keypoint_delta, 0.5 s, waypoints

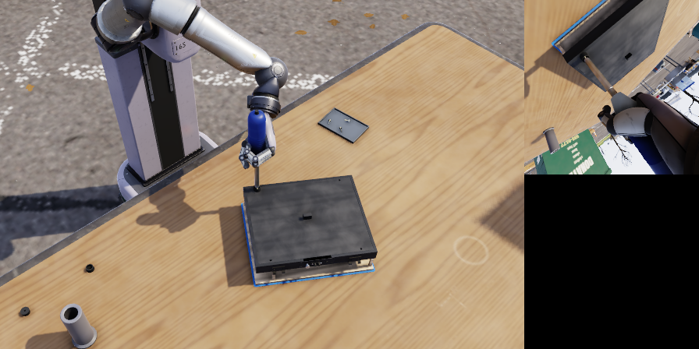R -37 839 732, -74 32 -60, 67 43 -60, 0, tips 32 50 88, 17 30 67, 4 30 66, -7 26 62. Base. Camera 1788, 1 77 64, 100 -1 0

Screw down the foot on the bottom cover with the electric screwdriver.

R504498502499502500499502501t496511494i500508475m501505476r500509476
